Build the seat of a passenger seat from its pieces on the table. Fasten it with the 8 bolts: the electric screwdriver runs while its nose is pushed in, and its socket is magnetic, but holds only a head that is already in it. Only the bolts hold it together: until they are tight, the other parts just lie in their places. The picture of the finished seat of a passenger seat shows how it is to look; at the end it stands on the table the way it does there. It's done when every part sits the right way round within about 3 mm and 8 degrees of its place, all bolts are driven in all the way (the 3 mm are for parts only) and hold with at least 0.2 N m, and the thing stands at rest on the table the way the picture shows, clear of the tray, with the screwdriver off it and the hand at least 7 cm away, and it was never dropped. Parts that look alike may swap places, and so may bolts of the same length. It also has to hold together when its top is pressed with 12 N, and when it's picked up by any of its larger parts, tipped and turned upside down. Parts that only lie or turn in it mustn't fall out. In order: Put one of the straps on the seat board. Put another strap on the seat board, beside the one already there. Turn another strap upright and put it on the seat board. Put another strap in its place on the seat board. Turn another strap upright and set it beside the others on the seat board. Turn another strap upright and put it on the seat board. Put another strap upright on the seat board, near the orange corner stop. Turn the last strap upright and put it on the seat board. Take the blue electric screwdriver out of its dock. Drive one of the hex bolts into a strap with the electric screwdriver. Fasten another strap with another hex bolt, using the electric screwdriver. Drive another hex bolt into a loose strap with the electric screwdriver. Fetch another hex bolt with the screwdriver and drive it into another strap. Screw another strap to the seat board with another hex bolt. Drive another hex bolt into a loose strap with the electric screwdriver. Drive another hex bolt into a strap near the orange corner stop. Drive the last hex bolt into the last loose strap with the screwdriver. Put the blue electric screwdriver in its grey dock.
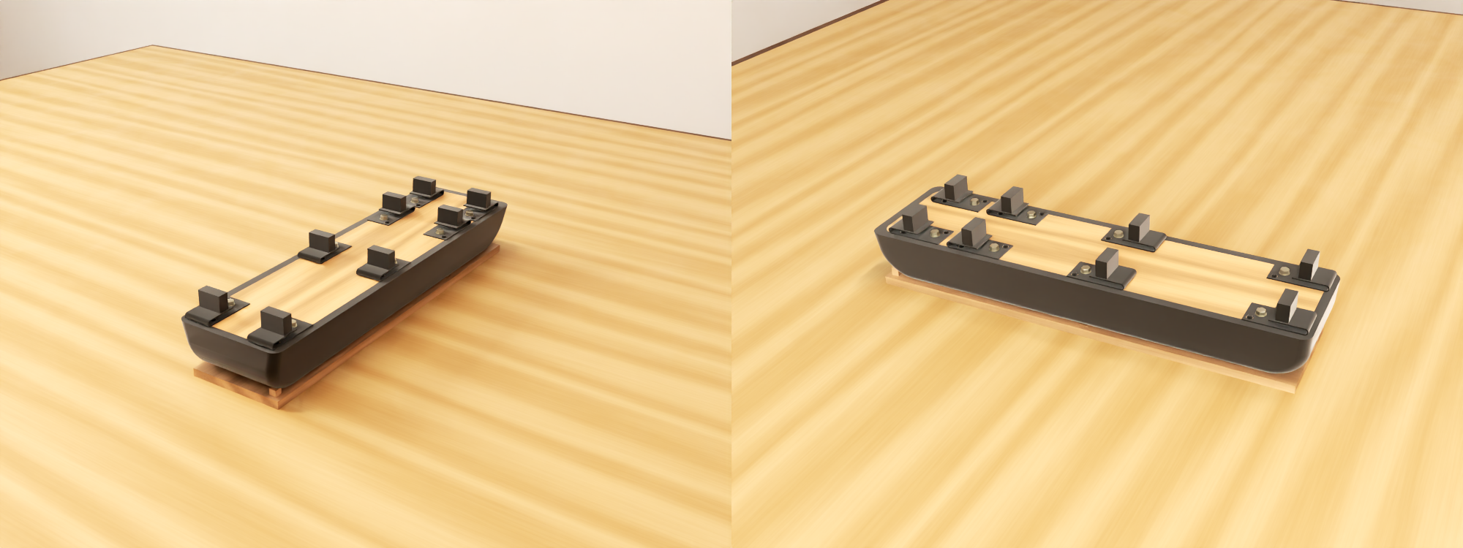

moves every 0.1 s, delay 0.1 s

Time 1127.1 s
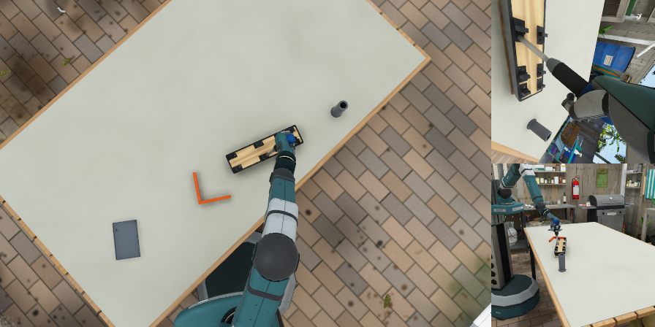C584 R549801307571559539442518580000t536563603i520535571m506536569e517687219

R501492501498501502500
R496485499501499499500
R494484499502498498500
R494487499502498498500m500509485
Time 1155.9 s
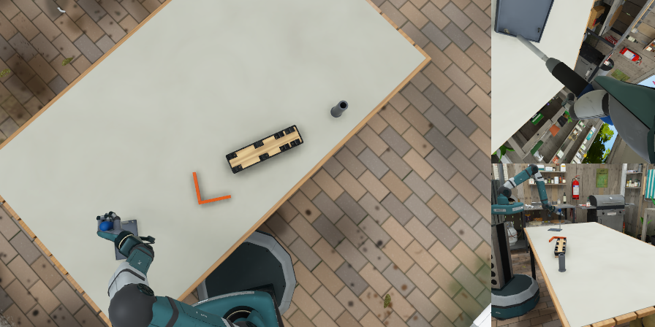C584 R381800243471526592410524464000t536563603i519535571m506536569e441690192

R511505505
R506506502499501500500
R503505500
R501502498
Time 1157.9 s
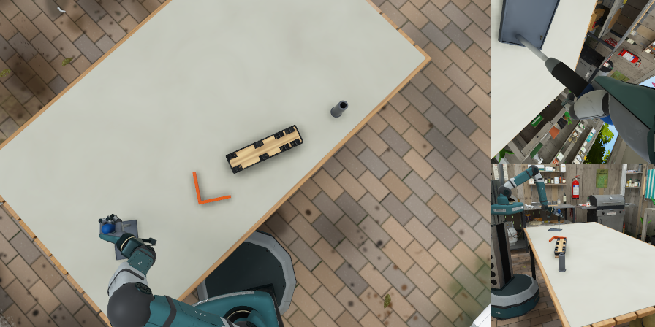C584 R380803240469527591411524463000t536563603i520535571m505536569e439692192

R501495498500499500500
R503492495
R503491493500499501500
R502494493
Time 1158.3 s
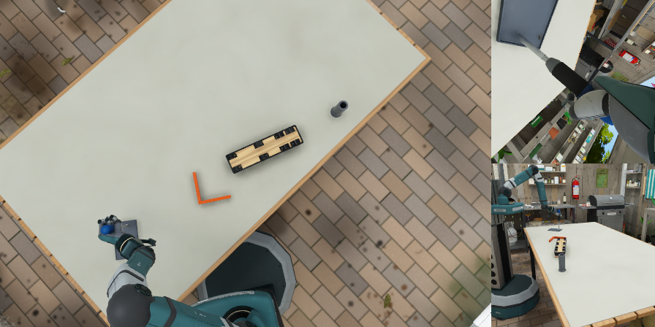C584 R380802239469527591411525462000t536563603i520535571m505536569e440691191

hold
R500498499500500500500
hold
hold
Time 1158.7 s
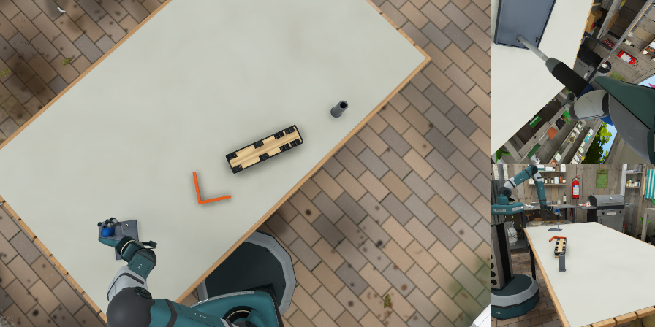C584 R381800237468526591411524461000t536563603i520535571m505536569e440690190

hold
hold
hold
hold
hold
hold
Rm501509485
hold
hold
hold
hold
hold
hold
hold
hold
hold
hold
hold
Ri501510487
hold
hold
hold
Rm500509485
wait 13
R497499498499499500500
R491499497
R482499495499497500500
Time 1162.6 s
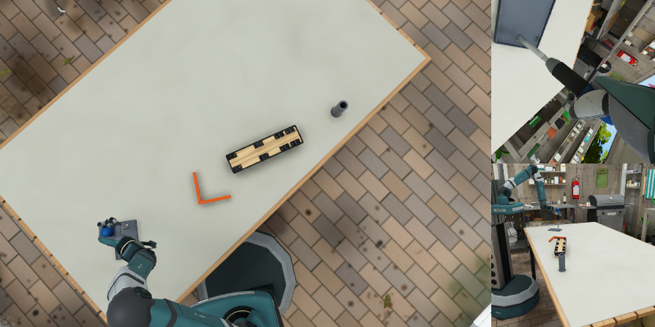C584 R380800237467526591411524461000t536563603i519535571m505536569e440690190

R474499493500496499500
R474501492500496499500
R479504493499497500500i502510487
R487506494
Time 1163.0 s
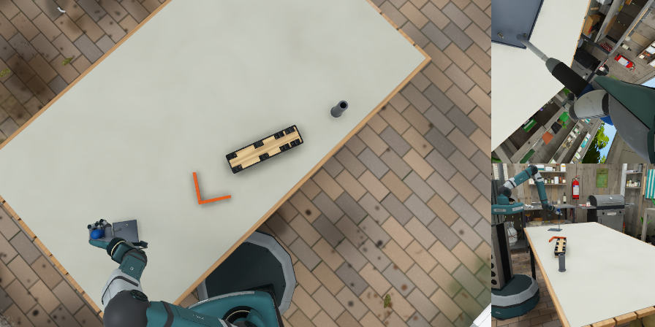C584 R371800235463526589413525457000t536563603i519535571m505536569e437691188

R494505496499499500500
R499503498
R502501499
R506501500
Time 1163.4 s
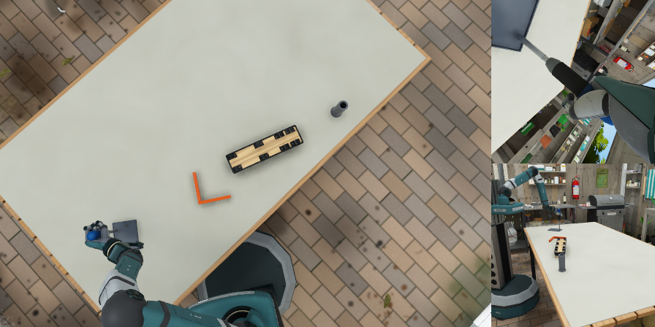C584 R367802234462526589414524456000t536563603i520535571m505536569e435694188

R509501501499501500500
R513500502
R517500502500502500500
R519500503
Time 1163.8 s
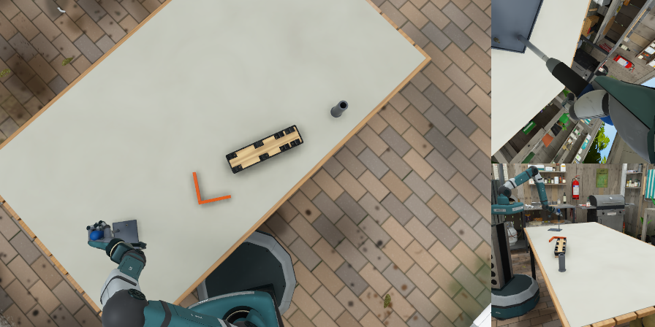C584 R371803234463527589413524457000t536563603i520535571m505536569e436693188

R519500503500502499500
R517500503500502499500
R515500503
R510499503501501500500
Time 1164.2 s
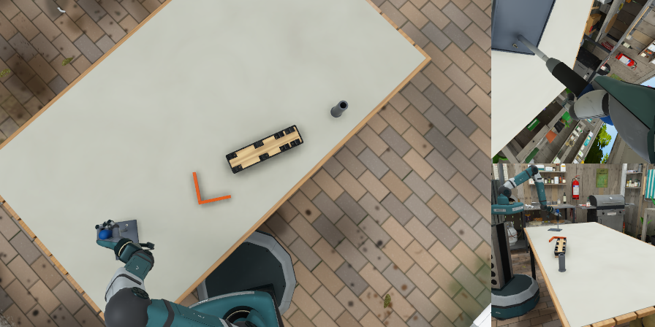C584 R379803235466527590412524460000t536563603i520535571m505536569e438692190

R506499502
R503498501
R501497500
R501495503500501500500
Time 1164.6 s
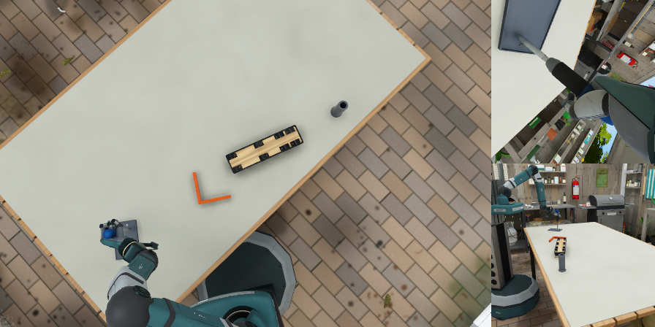C584 R381802236467526591411524461000t536563603i520535571m505536569e439691191

R502493508499502500500
R504494511499502500500
R505496512500503500500
R503498509
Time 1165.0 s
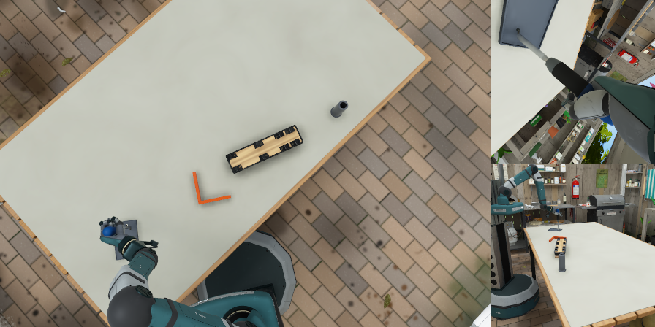C584 R382800239469526591410524463000t536563603i520535571m505536569e441690191

hold
hold
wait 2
Ri501511487
hold
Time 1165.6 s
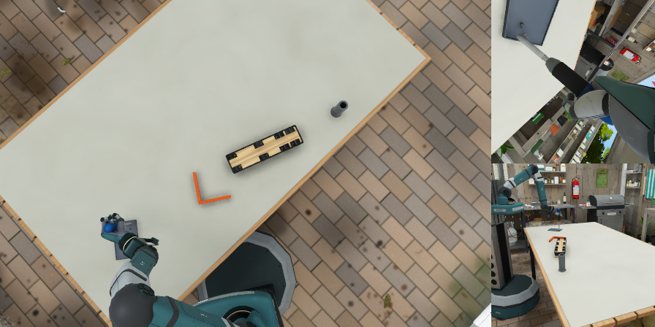C584 R383800241470526592410524464000t536563603i520535571m505536569e441690192

hold
hold
hold
hold
hold
hold
hold
Rm501509485
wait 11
Ri502510487
hold
hold
hold
hold
hold
hold
hold
hold
Rm500509485
hold
hold
hold
hold
R501499500
R501497502499501500500
R501496505
R501495506499501500500
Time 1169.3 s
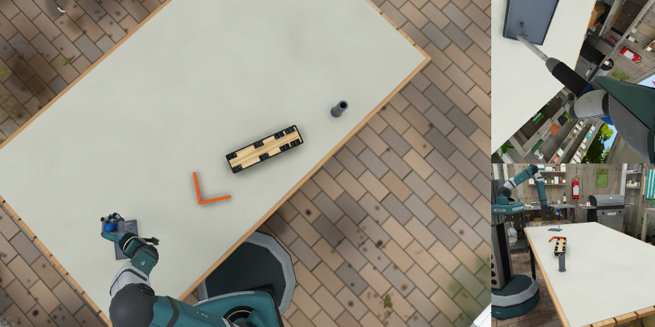C584 R383800242471526592410524465000t536563603i520535571m505536569e442690192

R502496505
hold
R501499500
R500499500
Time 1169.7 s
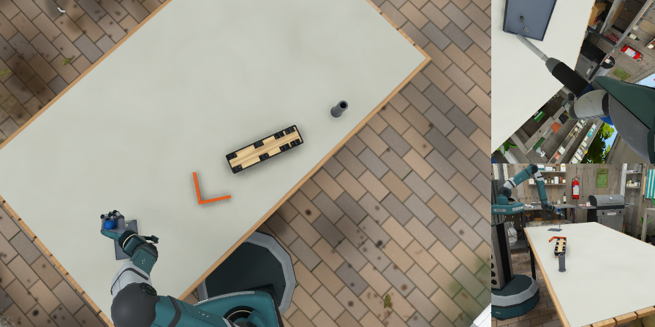C584 R384798244472526592409524466000t536563603i520535571m505536569e443689193

R500499500499500500500
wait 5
Ri501511488
hold
hold
hold
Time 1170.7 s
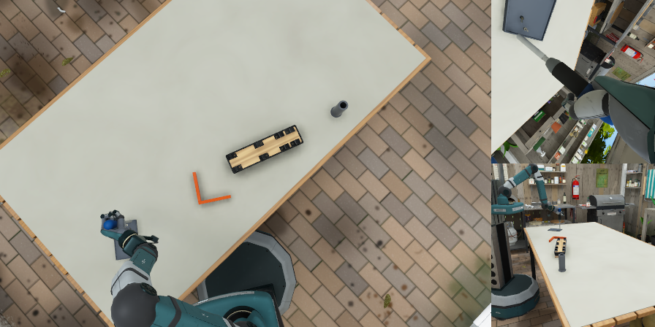C584 R384798244472526592409524466000t536563602i519535571m505536569e443689193

hold
hold
hold
hold
Ri502510487
hold
hold
hold
hold
hold
hold
hold
hold
Ri501510487
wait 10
Ri502510487
hold
hold
R497500499500499500500
R492501497
R488504496499498500500
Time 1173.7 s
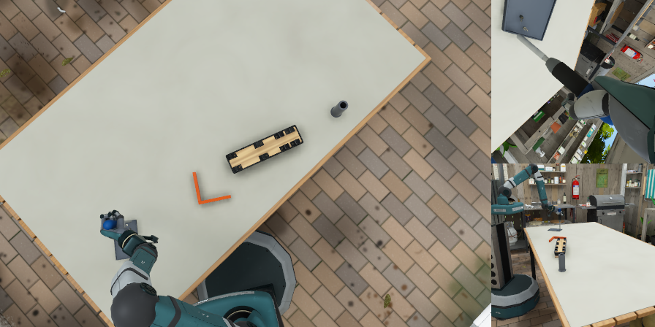C584 R383799244472526592409524466000t536563602i520535571m505536569e442689193

R487507496499498500500
R490507497
R495506498
R499503497
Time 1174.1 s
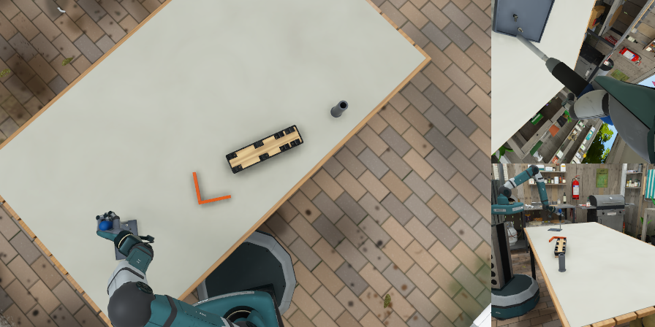C584 R379802243470526592410524464000t536563602i520535571m505536569e440692193

R502501496500499500500
R502500494
R501500494
R500501494499499500500
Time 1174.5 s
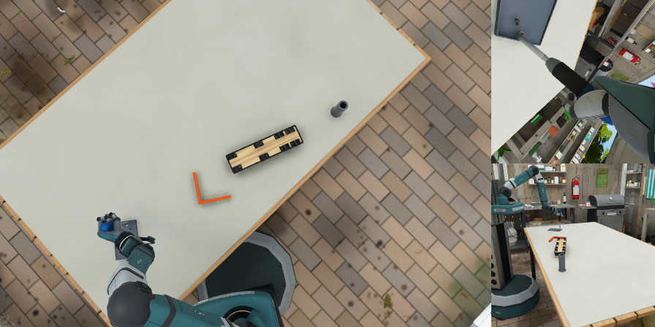C584 R379802241469525592410524463000t536563602i520535571m505536569e439693193

R500502494
R499502494499499500500
R498501493
R496501494500498500500
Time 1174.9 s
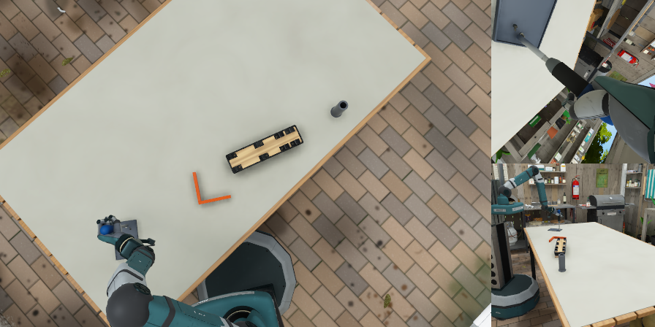C584 R379803239468526591411524462000t536563602i520535571m505536569e438693192

R495501495
R495501496
R495501496500499500500m501508485
R495501497500499500500
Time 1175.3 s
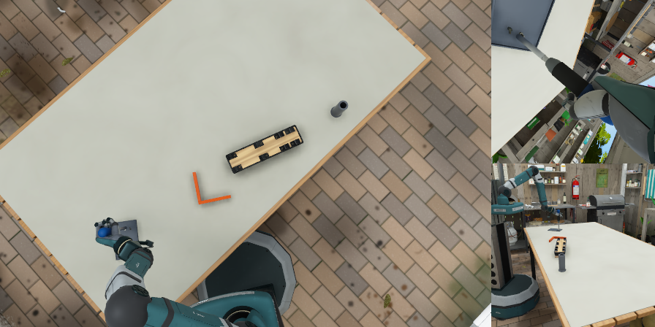C584 R376803237466526590411524460000t536563602i520535571m505536569e438693191

R494501498500499500500
R494501500
R495501501
R497500501i501510487
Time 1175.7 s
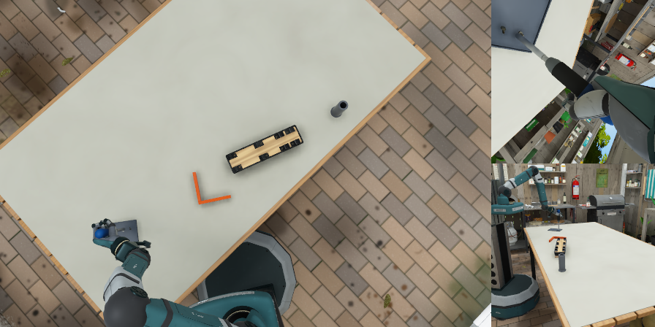C584 R374803236465527590412524459000t536563603i520535571m506536569e437693190

R498499501
R499497499
R501493497501499501500
R503491494
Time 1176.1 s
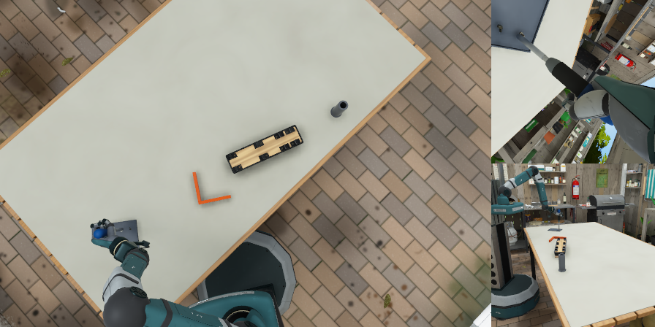C584 R373803236465526590412524458000t536563603i519535571m506536569e437693189

R503492493500499500500
R501495494
R500498497
R500499499
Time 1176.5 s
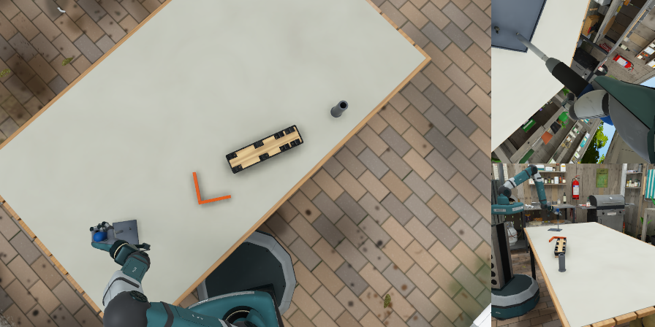C584 R374800233463525589413524457000t536563603i519535571m506536569e438691188

hold
hold
hold
R500499499499500500500
hold
hold
hold
hold
hold
hold
hold
Rm500509485
hold
hold
hold
hold
Ri502510487
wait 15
Rm501509485
hold
hold
hold
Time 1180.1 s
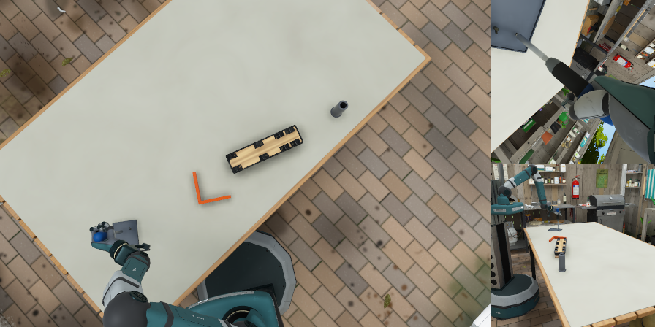C584 R374800233463525589413524457000t536563603i520535571m506536569e438691188

hold
R502500500
R506500502499501500500i501510487
R512500504499502500500
R519500507500503499500
R522502509500504499500
